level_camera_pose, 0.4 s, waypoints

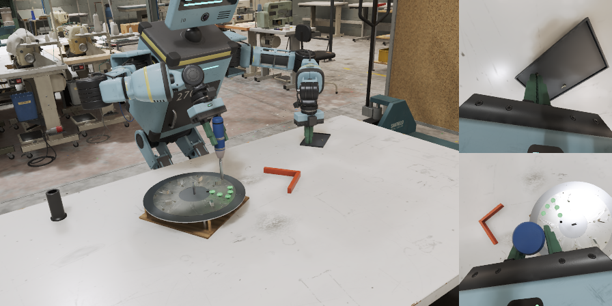R -58 455 1179, 34 87 -37, -74 0 -67, 34. L 290 630 1570, 0 100 -1, 98 0 21, 2. Base. Camera 645, -2 39 92, 100 6 0
R486614545534587463426500433034 L573658642500600499598500521002 B500500500

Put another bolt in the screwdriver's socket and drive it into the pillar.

R486614545534587463426500433000 L572658642500600499598500521000
